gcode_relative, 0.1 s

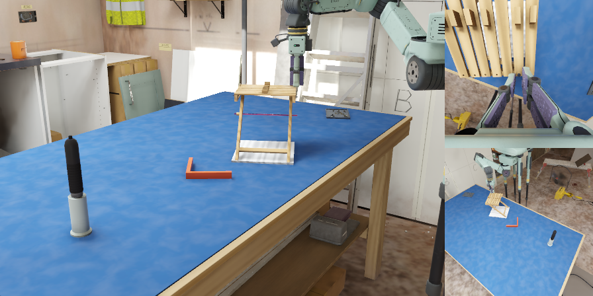R 614 113 226, -1 -1 -100, 42 -91 0, 12. Base. Camera -122 1554 529, 56 -77 -32, -81 -58 -1

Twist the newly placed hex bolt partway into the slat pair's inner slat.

G91 G1 X0.5 Y-1.0 Z0.5 A-0.2 B-0.4 C7.6 S12.0
